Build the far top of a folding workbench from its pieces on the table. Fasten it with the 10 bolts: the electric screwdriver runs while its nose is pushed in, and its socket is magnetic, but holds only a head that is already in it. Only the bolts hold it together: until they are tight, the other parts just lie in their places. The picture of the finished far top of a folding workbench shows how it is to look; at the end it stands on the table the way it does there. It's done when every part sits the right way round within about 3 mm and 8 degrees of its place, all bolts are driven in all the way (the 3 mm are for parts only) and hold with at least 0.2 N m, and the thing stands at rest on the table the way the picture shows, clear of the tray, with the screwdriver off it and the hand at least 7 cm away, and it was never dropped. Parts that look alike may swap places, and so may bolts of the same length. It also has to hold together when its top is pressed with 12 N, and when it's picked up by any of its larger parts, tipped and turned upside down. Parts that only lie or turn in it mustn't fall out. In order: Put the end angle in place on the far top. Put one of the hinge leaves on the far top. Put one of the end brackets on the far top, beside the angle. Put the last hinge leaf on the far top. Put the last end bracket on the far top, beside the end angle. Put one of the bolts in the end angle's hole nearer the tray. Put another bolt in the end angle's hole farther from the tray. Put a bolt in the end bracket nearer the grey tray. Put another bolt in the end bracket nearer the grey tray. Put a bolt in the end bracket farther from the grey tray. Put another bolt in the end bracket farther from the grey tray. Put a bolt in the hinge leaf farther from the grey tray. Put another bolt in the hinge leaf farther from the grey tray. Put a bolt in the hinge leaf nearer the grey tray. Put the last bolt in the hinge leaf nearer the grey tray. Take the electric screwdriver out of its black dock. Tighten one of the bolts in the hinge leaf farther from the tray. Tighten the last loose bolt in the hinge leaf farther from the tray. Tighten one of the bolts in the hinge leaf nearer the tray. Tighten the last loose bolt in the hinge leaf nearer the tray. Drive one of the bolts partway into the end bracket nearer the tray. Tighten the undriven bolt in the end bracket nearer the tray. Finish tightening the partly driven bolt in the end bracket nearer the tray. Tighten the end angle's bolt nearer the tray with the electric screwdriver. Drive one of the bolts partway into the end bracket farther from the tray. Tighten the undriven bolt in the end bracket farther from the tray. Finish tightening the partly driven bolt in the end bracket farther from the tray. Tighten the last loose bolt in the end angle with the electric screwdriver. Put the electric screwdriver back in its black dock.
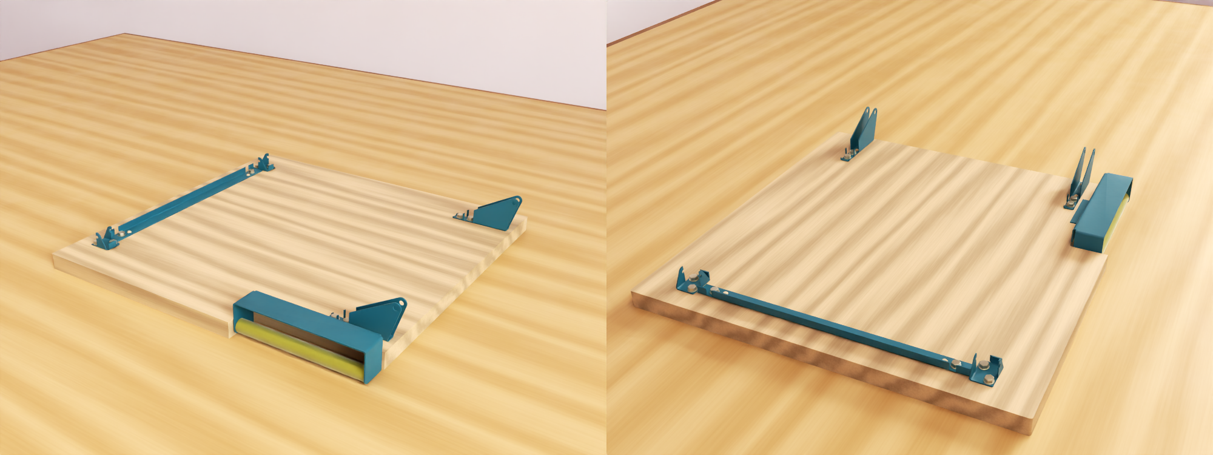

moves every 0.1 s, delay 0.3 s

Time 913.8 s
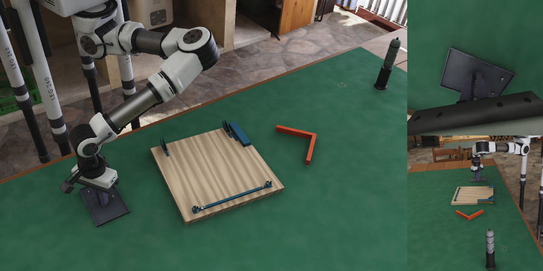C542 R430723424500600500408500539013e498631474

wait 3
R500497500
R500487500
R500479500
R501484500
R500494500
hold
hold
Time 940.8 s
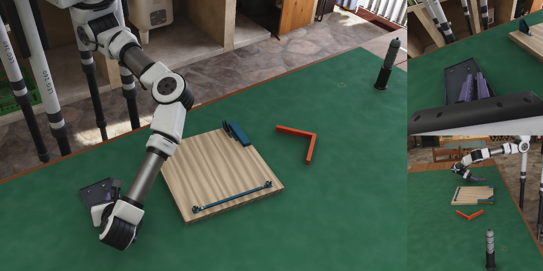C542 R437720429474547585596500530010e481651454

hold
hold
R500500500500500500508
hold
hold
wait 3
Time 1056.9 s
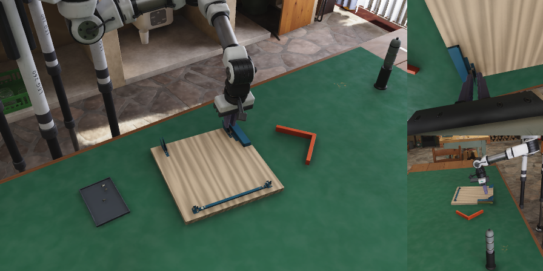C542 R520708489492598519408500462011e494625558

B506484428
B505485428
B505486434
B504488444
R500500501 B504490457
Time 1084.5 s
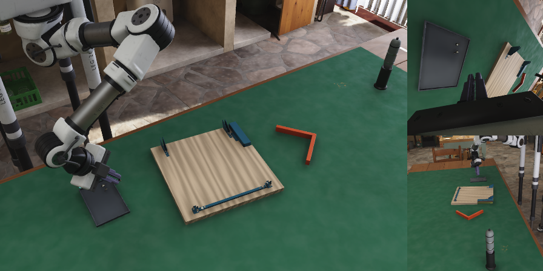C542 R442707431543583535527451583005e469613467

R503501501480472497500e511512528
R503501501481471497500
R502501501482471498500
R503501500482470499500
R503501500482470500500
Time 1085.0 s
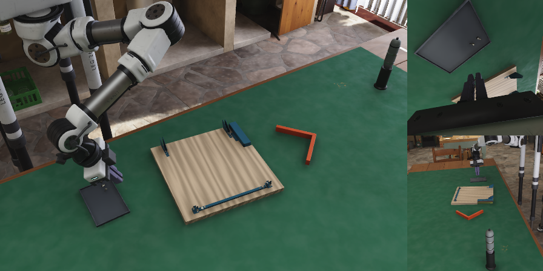C542 R443707432536591523479484596005e475617480

R503501501483470500500
R503501501484470501500
R502501501484469502500
R503500501484469503500
R503500501485469504500e502515529
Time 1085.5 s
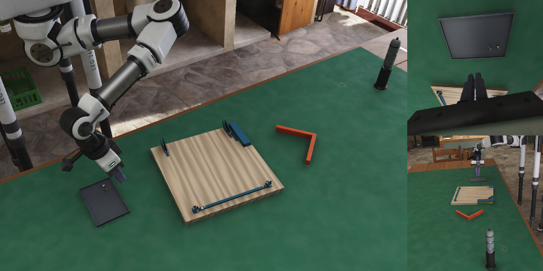C542 R444708432528595511432512573005e478619493

R503500501486469505500
R502500501486469505500
R503500501487469506500
R502501501487469507500
R503501501488469508500
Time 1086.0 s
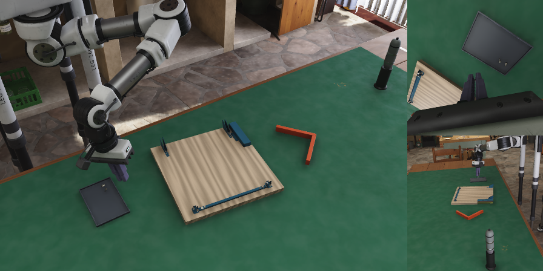C542 R446708433519598498404519522005e479625508

R502500501489472507500
R502500500492476507500
R501500500494483505500
R501500500496489504500
hold
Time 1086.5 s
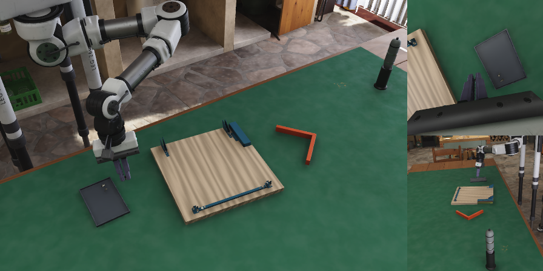C542 R447708433512598485406506467005e478634522

hold
R500500500500500500500
hold
hold
hold
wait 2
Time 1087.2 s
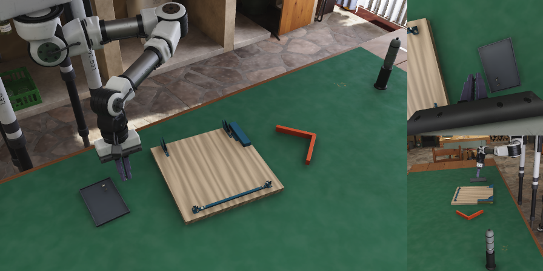C542 R447708433509598482411500455005e477637526

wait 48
R500499500
R501497501
R506495505502500500500
R513495510503500501500
R522496517505500502500
R530497522507500502500
R536499527508500503500
R539500530509501503500e490495522
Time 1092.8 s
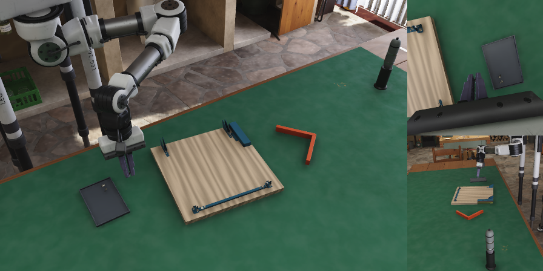C542 R451706436509598484411500455005e476635528

R541500532510501503500
R541500532510501503500
R541500532510500503500
R542500533509500503500
R542500532509501503500
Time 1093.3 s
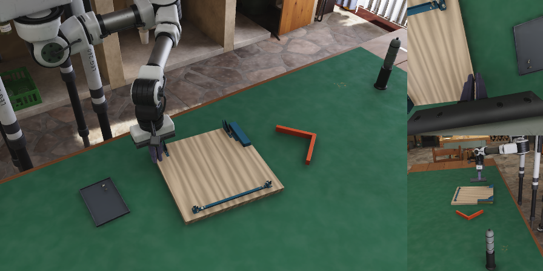C542 R470706450503600499410503456005e472632539

R542500532510501503500
R541501531510501503500
R541501532510501503500
R542500532510501503500
R542499532509501503500
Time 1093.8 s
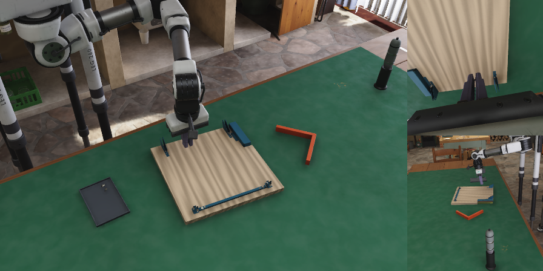C542 R491706467497599516410504457005e469628543

R541500530509501503500
R539502529509501502500
R534502526508500502500
R528503522506500501500
R519503515504501501500
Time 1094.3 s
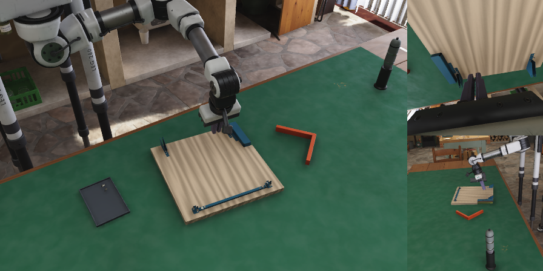C542 R512706483491594532409505460005e471627539

R512504509503501500500
hold
R502501501
R500500500500500500500
hold
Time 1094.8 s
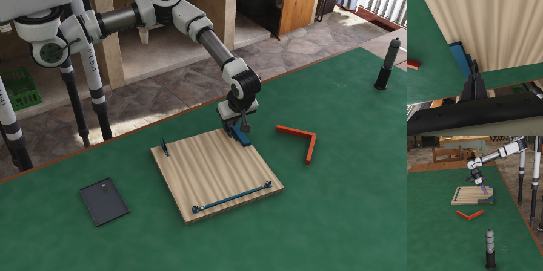C542 R523707491490591539408507461005e473628534

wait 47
R500501500
R500504500
R500507499
R499510498500501500500
R499512497
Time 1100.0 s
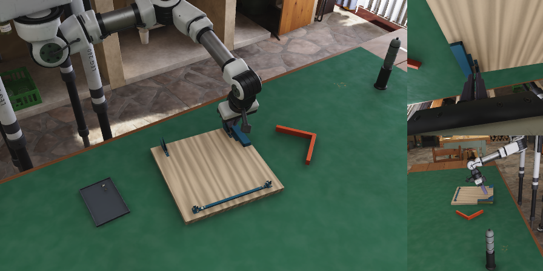C542 R523708491490591540408507461005e473629534

R500511497500501500500
R500509498
hold
hold
hold
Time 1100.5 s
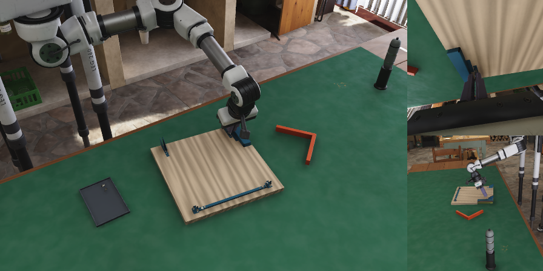C542 R523713490490591540408507462005e474631533

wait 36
R501501499501500502500
R501502498503500504500
R501505496504499506500
R501506495506498507500
R502507496505498506500
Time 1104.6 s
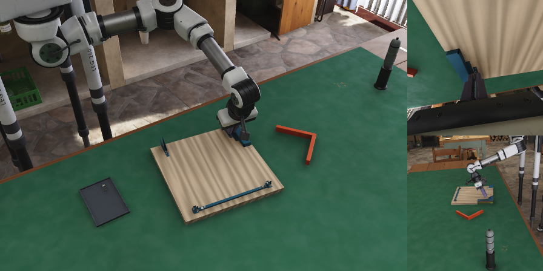C542 R523713490489591540408506462005e474632533

R501507497503500504500
R500506500
R500504500500500500500
hold
hold
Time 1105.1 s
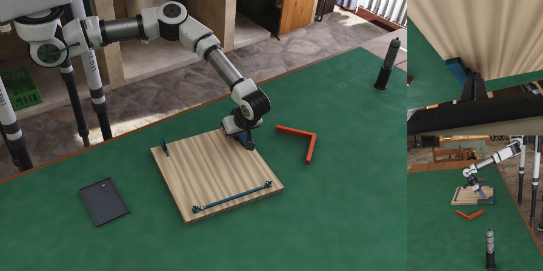C542 R523716488479586546408500460005e478636524

hold
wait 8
R500501500
R500502500
hold
R500501500
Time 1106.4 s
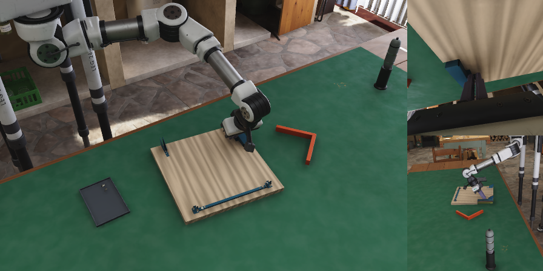C542 R523717488479586546408500460005e478637523

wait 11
R500501500
hold
hold
hold
hold
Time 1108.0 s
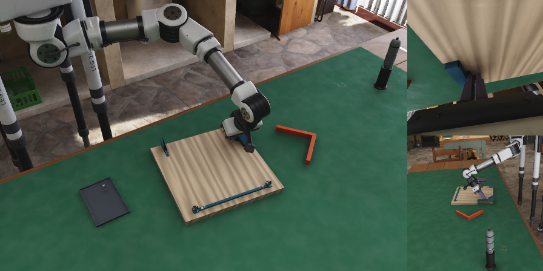C542 R523718488479586546408500460005e478637523

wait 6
R500500500500500500515
R500500500500500500505
hold
hold
R502500501500500500497
R501500500
hold
hold
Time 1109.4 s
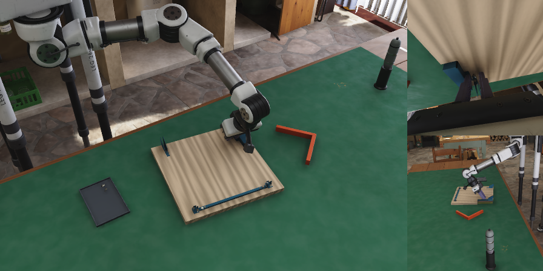C542 R523718488479586546408499460013e478637523

R500500500500500500497
hold
hold
hold
hold
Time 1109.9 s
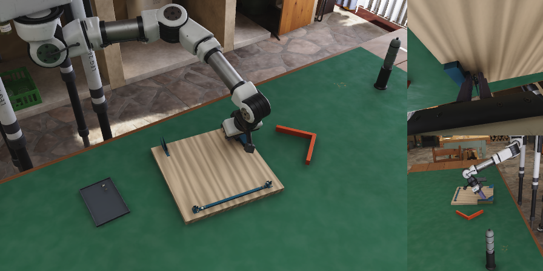C542 R523718488479586546408499460015e478637523

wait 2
R500496501
R500490501500500500503
R499485502
R498484504
R499488504500500500495
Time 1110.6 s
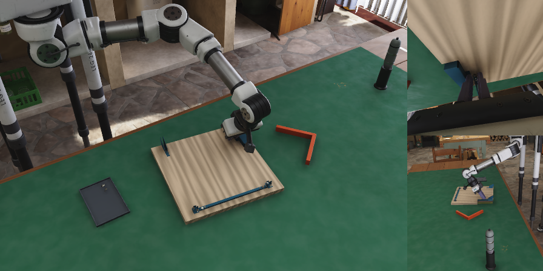C542 R523718488479586546408499460012e478637523

R500494502
hold
R500500500500500500505
hold
hold
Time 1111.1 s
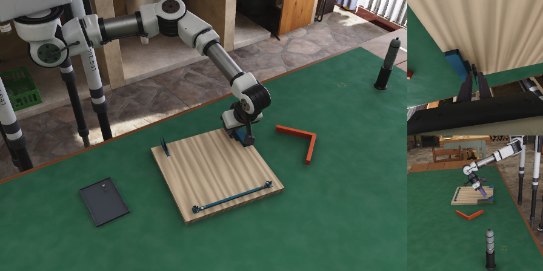C542 R523712489479586546408499460015e477633525

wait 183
R500500500499500499500
R500501499497499498500
R501502498493499496500e496503515
R501502497489499494500
R501503497486498493500
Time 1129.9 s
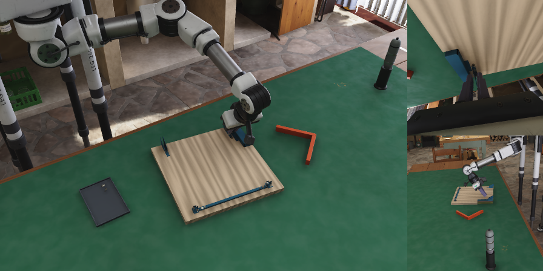C542 R523712489479586546408499460010e477633526

R501504496483497492500
R502504496482497491500
R502504496482498491500
R502504496484498493500
R501504496487498494500
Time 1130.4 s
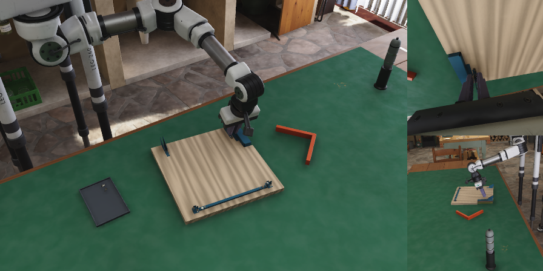C542 R523713488488595527410500457010e473634537

R501506497491498496500
R500507498495499498500
R500507500
R500506500499500500500
R500505500
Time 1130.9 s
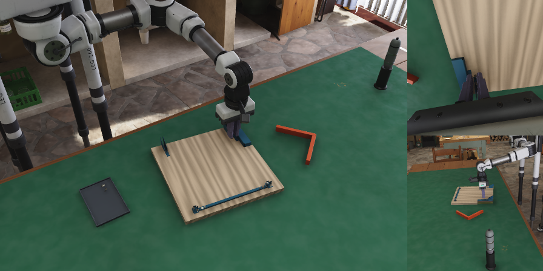C542 R524715486499600502411500454010e466638550

R500504500
hold
hold
hold
hold
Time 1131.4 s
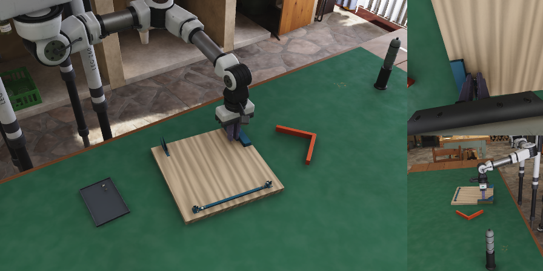C542 R524718486499600500411499454010e465640551

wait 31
R500501500
R500501501
hold
hold
hold
hold
hold
hold
hold
hold
hold
hold
R500501500
R500502500
hold
R500501500
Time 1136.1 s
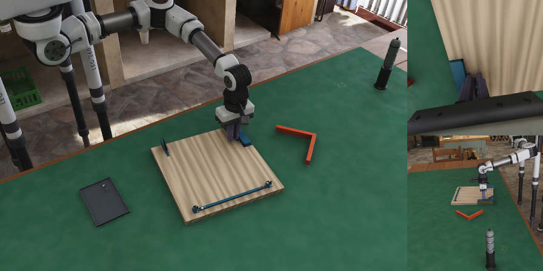C542 R524719486499600500411499454010e465640551

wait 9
R500500500500500500497
R500500500500500500508
hold
R500500500500500500497
hold
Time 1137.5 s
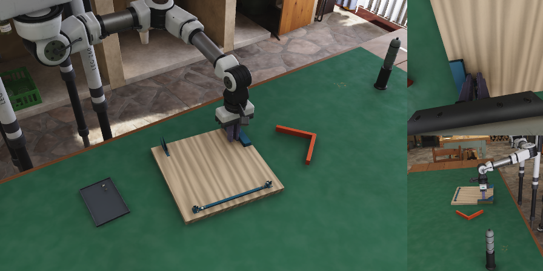C542 R524719486499600500411499454010e465641551

hold
hold
hold
hold
R500500500500500500508
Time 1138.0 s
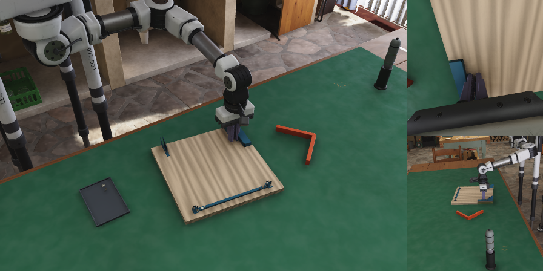C542 R524719486499600500411499454006e465641551

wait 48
R500499500
R500497500
R499493500
R498487499
R494481496500501500500
R487477491500504500500
R478477486500508500500
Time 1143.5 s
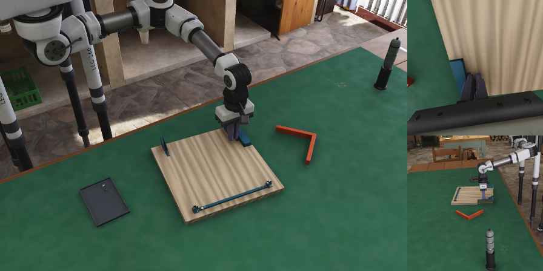C542 R524717486499600500411499454006e465640551

R469481481500514500500
R462487476500519500500
R457495472500524501500
R455498470500527501500
R454500470500528501500
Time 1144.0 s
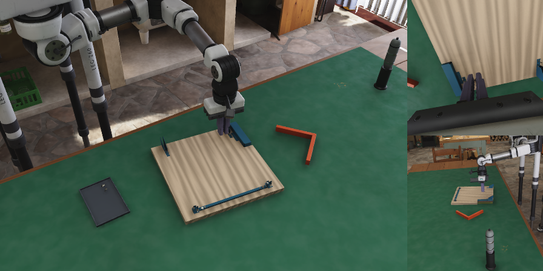C542 R513707479500600500406500467006e464634553

R454500470500528500500
R454500470500528500500
R454499470500528500500e510502484
R454500470500528501500
R455500470500528501500
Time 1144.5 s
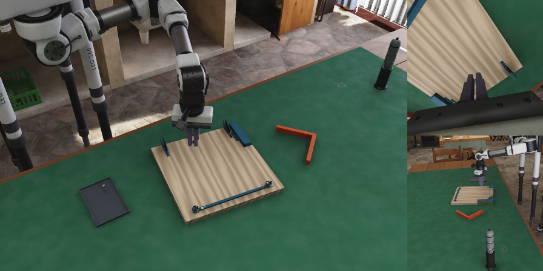C542 R490706465500600501401500514006e465631550

R455500470500528501500
R454500470500528500500
R453500470499528500500
R454500470499528501500
R455500470500528501500
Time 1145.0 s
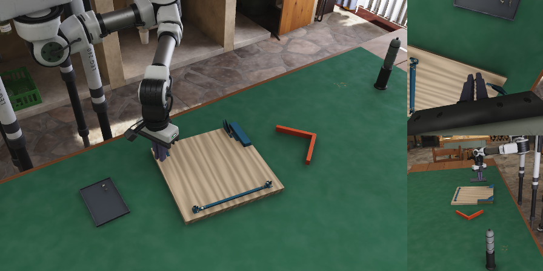C542 R467706450500600501420499560006e472631539

R456501471500527500500
R457504473500525500500e510507453
R461509476500520500500
R467515479500515501500
R475520483500510500500
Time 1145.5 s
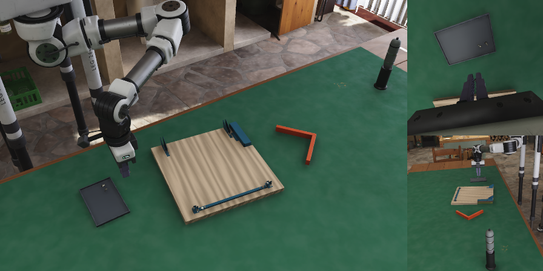C542 R444706435501600501457500590006e478632518

R482523488
R487521492
R492516495
R495509497
hold
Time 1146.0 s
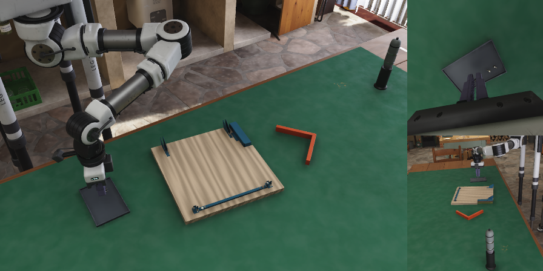C542 R430715426501600501476499597006e481637499

hold
R500500500
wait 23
R500501500
R501503501
R501506501
R501508501
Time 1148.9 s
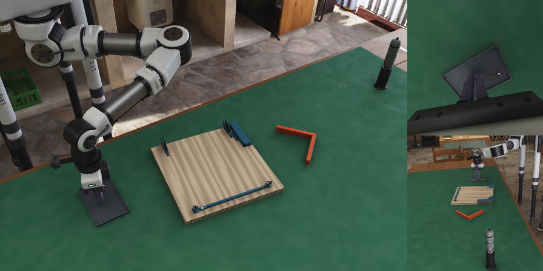C542 R429719425501600501476499597006e481640495

R501507501
R501505501
R500503500
hold
hold
